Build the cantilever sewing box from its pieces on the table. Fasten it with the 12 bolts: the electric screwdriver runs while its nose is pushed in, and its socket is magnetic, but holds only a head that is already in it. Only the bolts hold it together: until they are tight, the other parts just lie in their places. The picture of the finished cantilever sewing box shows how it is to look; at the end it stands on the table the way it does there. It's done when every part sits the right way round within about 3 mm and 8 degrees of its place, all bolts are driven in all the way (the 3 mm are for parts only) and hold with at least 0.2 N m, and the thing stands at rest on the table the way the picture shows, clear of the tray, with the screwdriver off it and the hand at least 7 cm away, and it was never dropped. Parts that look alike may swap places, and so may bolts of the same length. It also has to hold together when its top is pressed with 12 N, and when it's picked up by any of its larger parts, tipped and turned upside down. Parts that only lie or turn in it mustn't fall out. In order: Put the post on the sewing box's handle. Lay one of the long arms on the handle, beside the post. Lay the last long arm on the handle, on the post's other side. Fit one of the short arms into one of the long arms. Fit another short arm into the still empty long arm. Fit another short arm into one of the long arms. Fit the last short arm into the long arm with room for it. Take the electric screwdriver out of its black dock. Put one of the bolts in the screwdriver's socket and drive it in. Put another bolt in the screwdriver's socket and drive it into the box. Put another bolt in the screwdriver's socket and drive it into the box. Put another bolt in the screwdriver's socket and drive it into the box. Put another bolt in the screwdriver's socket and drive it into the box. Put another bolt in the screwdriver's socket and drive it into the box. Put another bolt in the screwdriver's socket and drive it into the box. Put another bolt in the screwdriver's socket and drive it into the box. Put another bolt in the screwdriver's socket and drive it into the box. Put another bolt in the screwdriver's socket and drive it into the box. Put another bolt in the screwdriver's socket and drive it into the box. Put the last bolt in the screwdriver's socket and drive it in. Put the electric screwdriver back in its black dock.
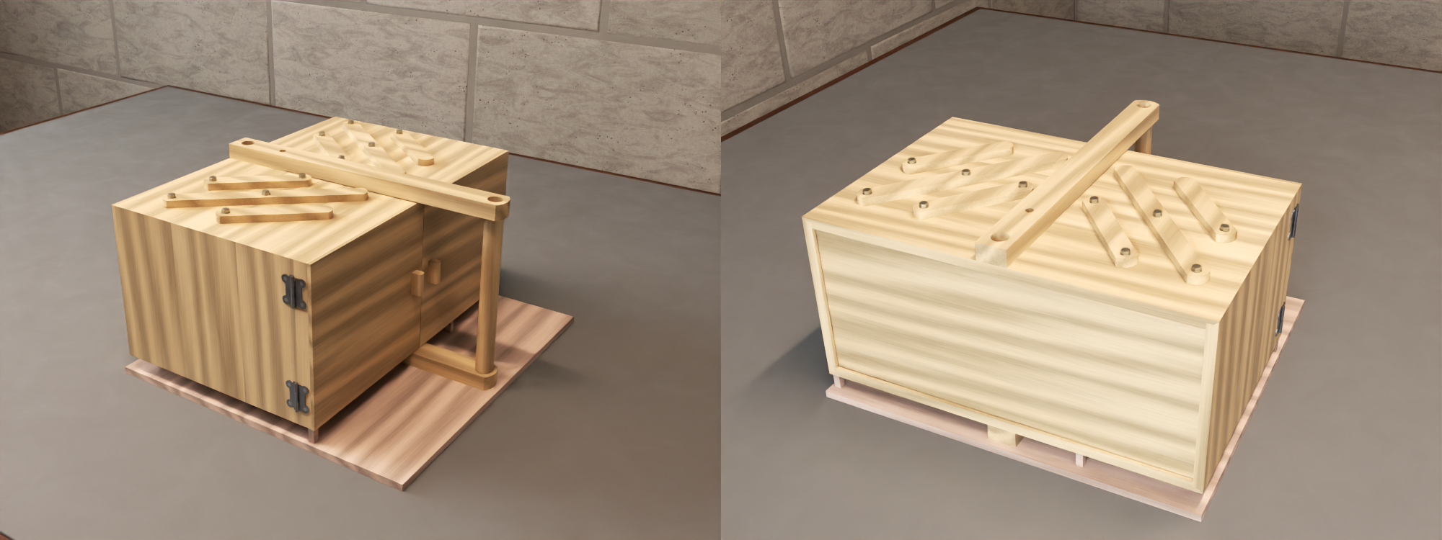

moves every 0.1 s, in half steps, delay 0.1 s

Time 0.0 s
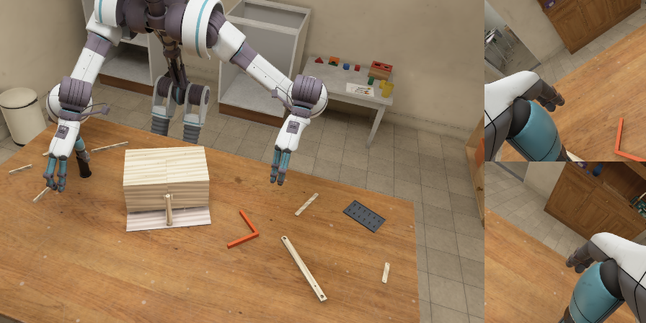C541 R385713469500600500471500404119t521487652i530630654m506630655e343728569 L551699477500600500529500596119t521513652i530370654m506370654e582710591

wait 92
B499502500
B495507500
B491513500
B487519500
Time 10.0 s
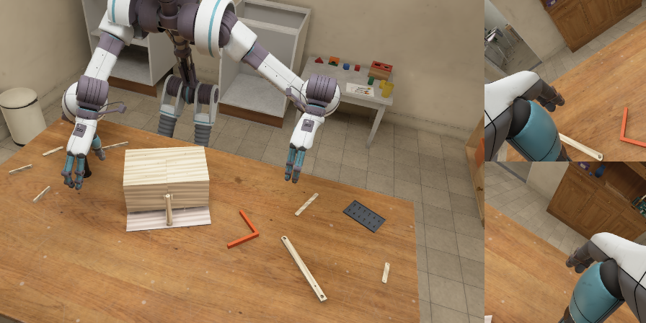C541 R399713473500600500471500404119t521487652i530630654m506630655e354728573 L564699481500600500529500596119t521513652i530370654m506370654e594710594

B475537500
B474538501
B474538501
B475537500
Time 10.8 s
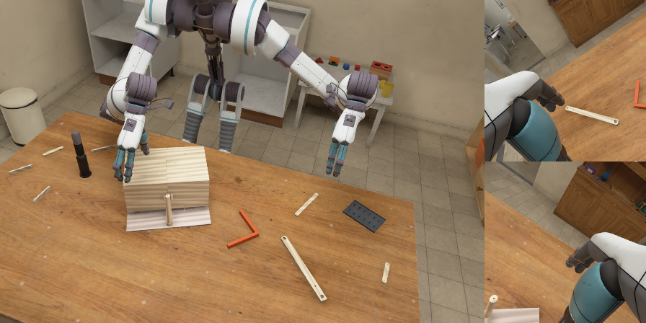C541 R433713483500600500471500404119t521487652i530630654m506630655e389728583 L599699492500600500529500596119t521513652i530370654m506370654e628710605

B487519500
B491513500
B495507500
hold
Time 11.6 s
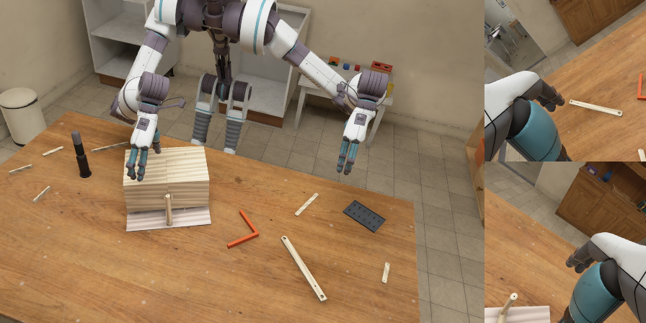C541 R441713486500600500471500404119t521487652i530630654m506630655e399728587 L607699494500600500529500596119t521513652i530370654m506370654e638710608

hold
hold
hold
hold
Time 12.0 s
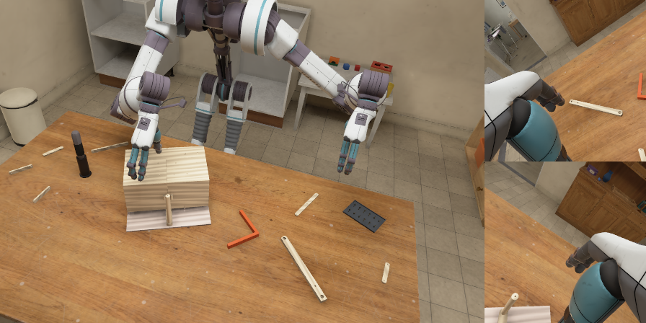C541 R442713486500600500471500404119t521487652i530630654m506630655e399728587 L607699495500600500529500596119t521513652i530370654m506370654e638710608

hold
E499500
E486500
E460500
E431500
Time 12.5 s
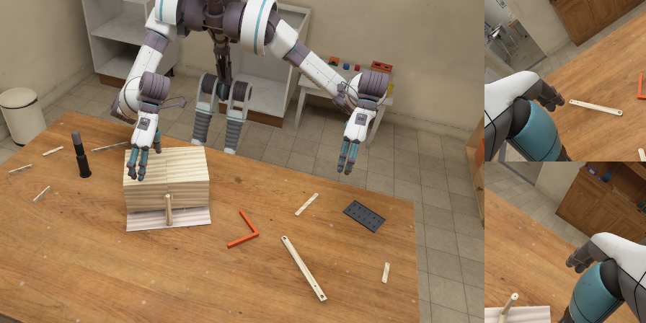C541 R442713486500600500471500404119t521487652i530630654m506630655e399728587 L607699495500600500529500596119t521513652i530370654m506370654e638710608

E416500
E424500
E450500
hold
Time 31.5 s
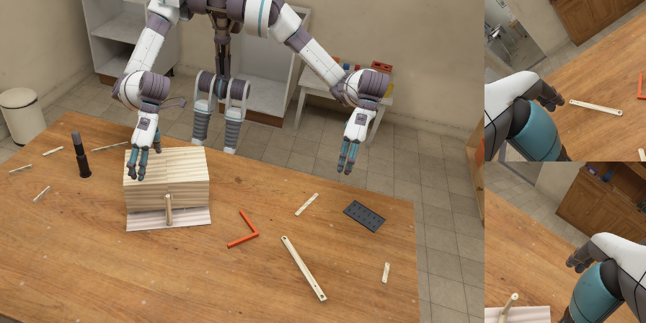C541 R442713486500600500471500404119t521487652i530630654m506630655e399715598 L607699494500600500530500595119t521513652i530371654m506371654e634702614

L509518449500522500500t500489500i500510500m500511500
L512524429500530500500t500490500i500510500m500511500
L517530413500534500500t500490500i500510500m500511500
L520528408498536501500t500489500i500511500m500511500e482464422
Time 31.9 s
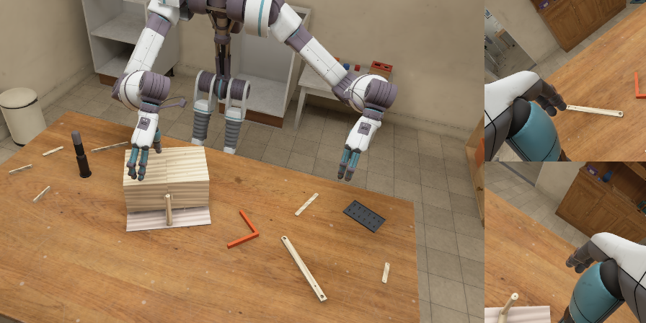C541 R442713486500600500471500404119t521487652i530630654m506630655e399715598 L609702485500600501543499590096t522500653i530384655m506384654e635698606

L517528411498536501500t500488500i500510500m500511500e480460420
L513526419498534501500t500488500i500510500m500511500
L514530424498530501500t500489500i500510500m500511500
L513526427498530501500t500490500i500511500m500511500
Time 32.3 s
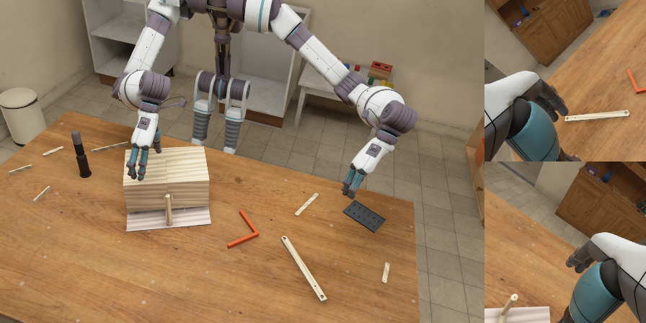C541 R442713486500600500471500404119t521487652i530630654m506630655e399714599 L613708467500600501565499576069t522486653i530397655m506398654e631689590

L512522431498528499500t500491500i500511500m500511500
L512522436498526499500t500492500i500506500m500505500
L512522438498526499500t500498500i500504500m500504500
L510518443498524499500t500498500
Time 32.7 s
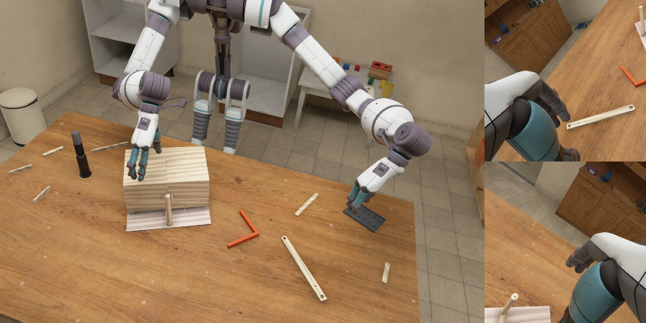C541 R442713486500600500471500404119t521487652i530630654m506630655e399714599 L615713453499600501579500561044t522475653i530410655m506410655e621683572

L508514450499520498500i500503500e436450421
L507514456499518498500t500494499i500505499m500503499
L506514458499516498500t500499500i500500499m500499500
L508512466499512496500i500498500m500499500
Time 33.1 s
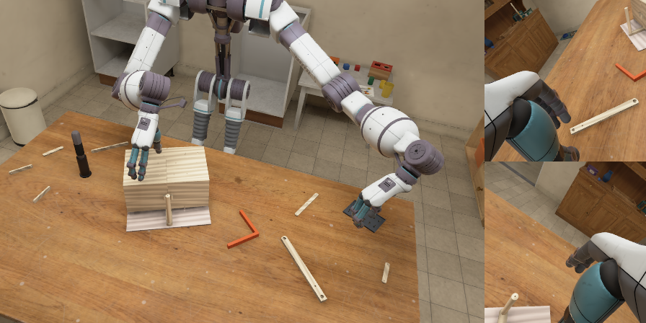C541 R442713486500600500471500404119t521487652i530630654m506630655e399714599 L617717442498600500588501548039t522473653i530413655m506412654e608672555

L504508478499510496500
L501502489
hold
hold
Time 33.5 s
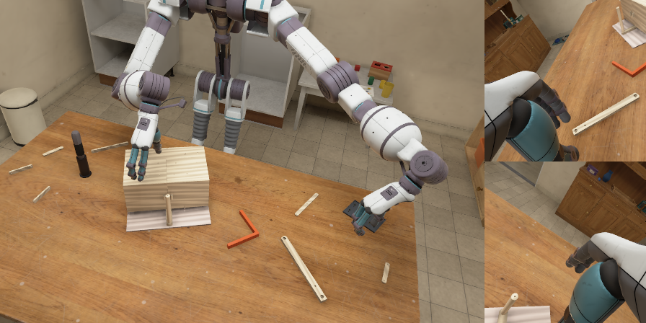C541 R442713486500600500471500404119t521487652i530630654m506630655e399714599 L618719437499600499591501541040t521472653i530411655m506412654e599656544

hold
hold
R499496498 L499496498e498504499
Re500506492 Le507526502
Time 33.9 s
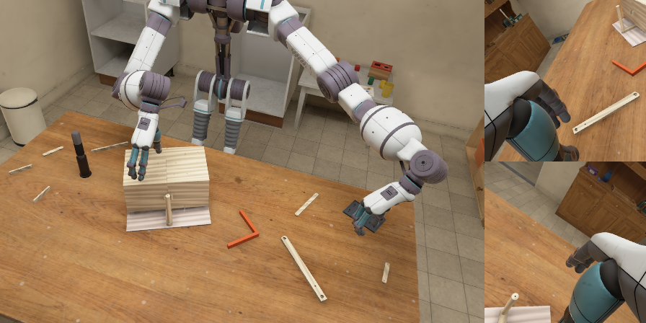C541 R442713486500600500471500404119t521487652i530630654m506630655e399714599 L618719437500600499591500542041t521472653i530411655m506412654e599657544

R500496500e498516486 L500496500e517552509
Re496528480 Le524570511
Re496530474 Le523568508
R499494498e498530471 L499496498e520558504
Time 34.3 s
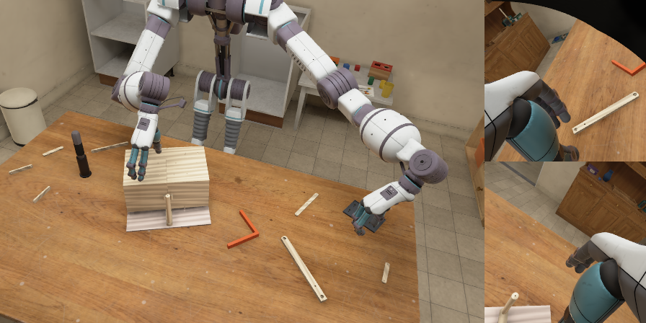C541 R442713486500600500471500404119t521487652i530630654m506630655e399717597 L618719437500600500591500542041t521472653i530411655m506411654e602666546

R498496499e499528475 L500496500e517548501
R498500501e500524479 L498498501e512536498
R501502502 L500500500501500502500e508524498
hold
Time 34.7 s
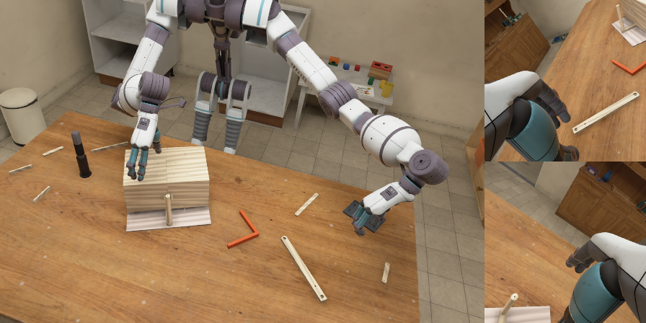C541 R442713486500600500471500404119t521487652i530630654m506630655e399723592 L618719437500600500591500542041t521472653i530411655m506411654e606677546

R500500500
hold
R500504500
hold
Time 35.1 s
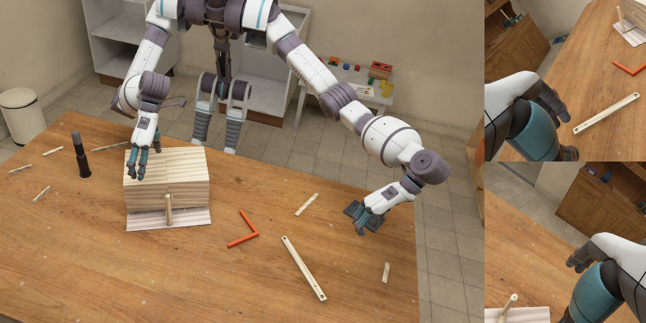C541 R442712486500600500471500404119t521487652i530630654m506630655e399724590 L618718437499600500591501542041t521472653i530411655m506411654e606678546

hold
hold
hold
hold
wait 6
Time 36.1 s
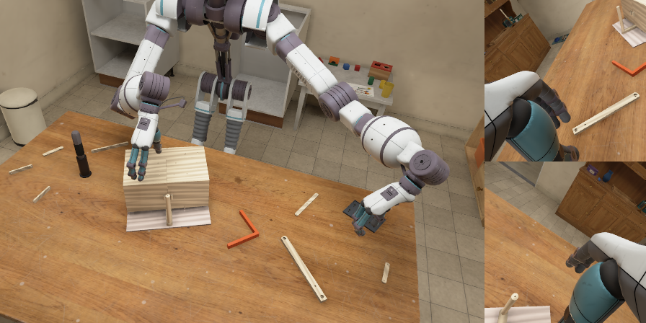C541 R442713486500600500471500404119t521487652i530630654m506630655e399724591 L618719437499600500591501542041t521472653i530411655m506411654e606678546

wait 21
Rm500499500
Ri497500500m500482500
Ri494500500m500450485
Ri493500499m502433457
Ri494500499m503446442
Rm503475455
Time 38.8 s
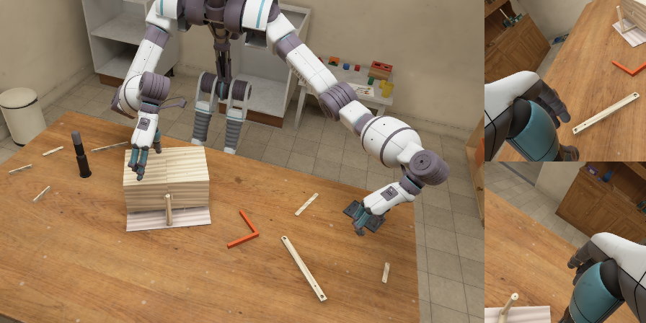C541 R442713486500600500471500404098t521486652i525629653m506580638e399724591 L618719437499600500591501542041t521472653i530411655m506411654e606678546

Ri499500500
Rm500499494
hold
hold
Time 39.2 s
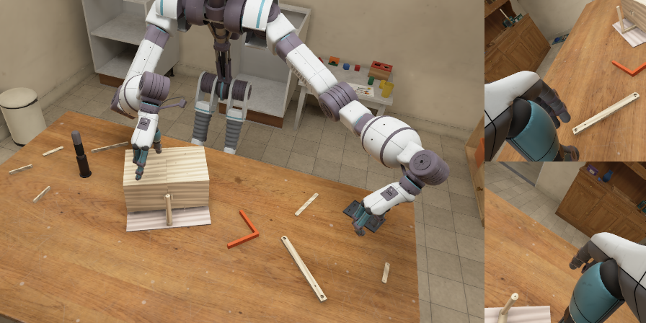C541 R442713486500600500471500404085t521486652i522629653m508555593e399724591 L618719437499600500591501542041t521472653i530411655m506411654e606678546

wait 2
L498504501500494500500
L494508502500488500500
L488514502500476500500
L484520501500464500500
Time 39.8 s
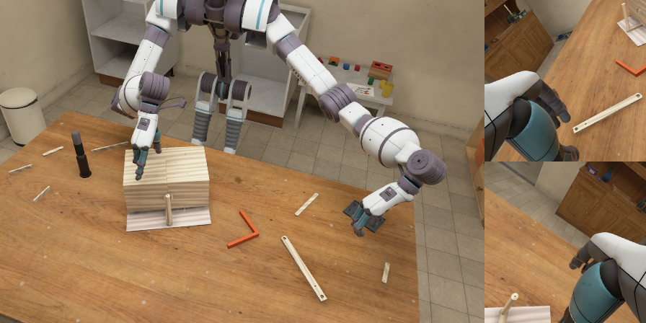C541 R442713486500600500471500404085t521486652i522629653m508555593e399724591 L617720437500600500588500547041t521472653i530411655m506411654e607680548

L479528500500454500500
L475532501500446500500
L473534502498444501500
L474536504498442501500
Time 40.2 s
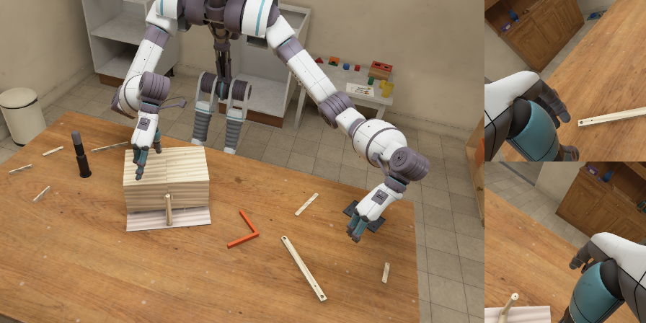C541 R442713486500600500471500404085t521486652i522629653m508555593e399724591 L613725437500600501567499574041t521472653i530411655m506411654e611694558

L474534504498442501500
L473534502498442501500
L473534500500442500500
L473536500500442500500
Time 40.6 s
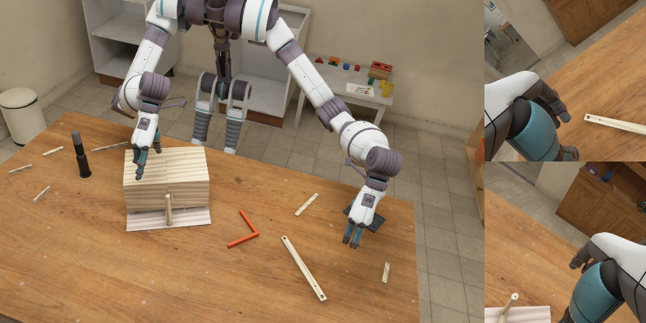C541 R442713486500600500471500404085t521486652i522629653m508555593e399724591 L608732437500600500531500595041t521472653i530411655m506411654e613706568

L473536500500442500500e473548521
L473536502499442498500
L473536502499442498500
L473536502499442498500
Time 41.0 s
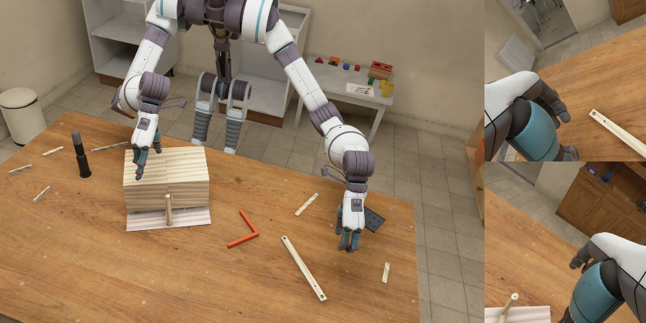C541 R442713486500600500471500404085t521486652i522629653m508555593e399724591 L602739438499600500490500600041t521472653i530411655m506411654e608716573

L473536502501440498500
L473536500501440498500
L473536500501442498500
L473536500501442498500
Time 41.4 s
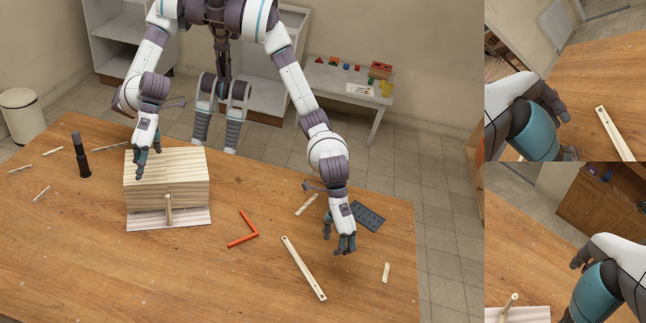C541 R442713486500600500471500404085t521486652i522629653m508555593e399724591 L597747438499600500450500587041t521472653i530411655m506411654e598723572

L473536500501442498500
L473534500501442498500
L471534501503442497500
L470534499504440499500
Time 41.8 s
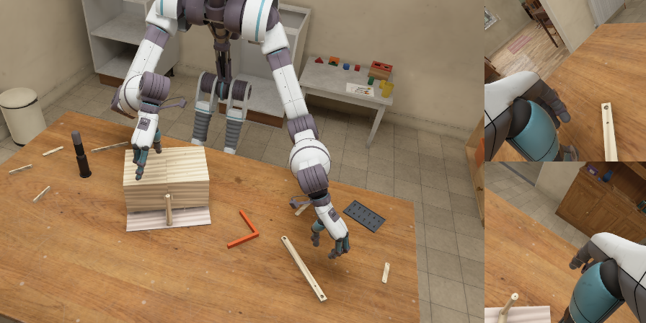C541 R442713486500600500471500404085t521486652i522629653m508555593e399724591 L592754438499600499419500559041t521472653i530411655m506411654e585728567

L470536499504440499500
L472536498501442498500
L471536501501442498500
L471536501504442499500
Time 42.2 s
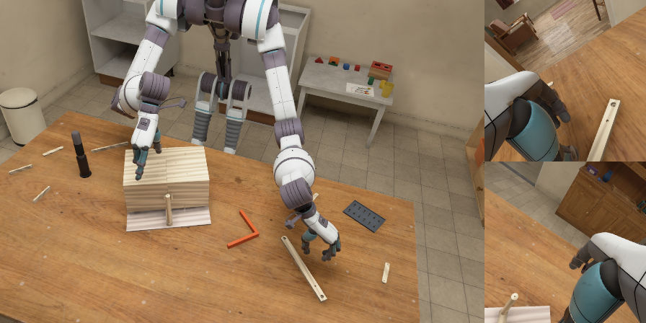C541 R442713486500600500471500404085t521486652i522629653m508555593e399724591 L587761438499600499402499521041t521472653i530411655m506411654e570727560

L471534501504442499500
L473534500502442499500
L475530501502448499500
L477526501504456499500
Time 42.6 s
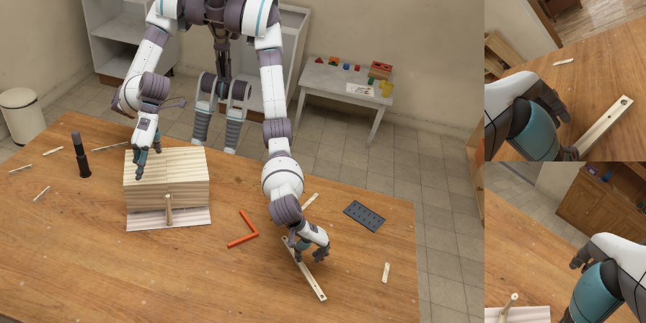C541 R442713486500600500471500404085t521486652i522629653m508555593e399724591 L581768439499600498402498480041t521472653i530411655m506411654e556722550

L482520501502468499500
L488512502502478499500
L494506502
L498500499
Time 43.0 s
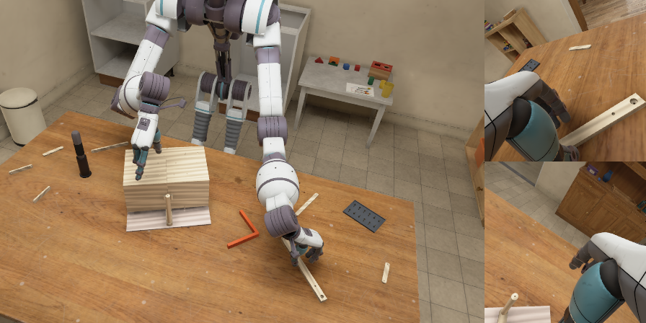C541 R442713486500600500471500404085t521486652i522629653m508555593e399724591 L578772439499600499409499459041t521472653i530411655m506411654e549715544

L501502502500500500500
L500500500
hold
hold
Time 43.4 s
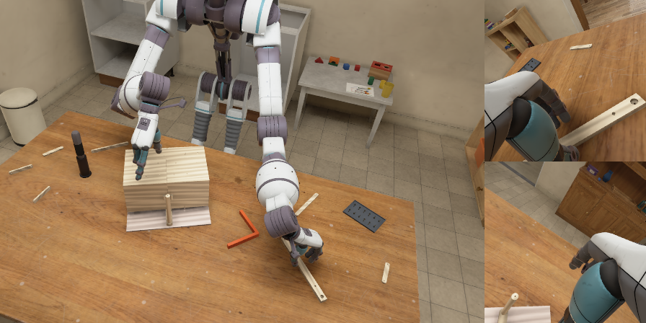C541 R442713486500600500471500404085t521486652i522629653m508555593e399724591 L578772439499600499409499459041t521472653i530411655m506411654e549714543

hold
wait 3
L502506499
L506510498
L509516495502498499500
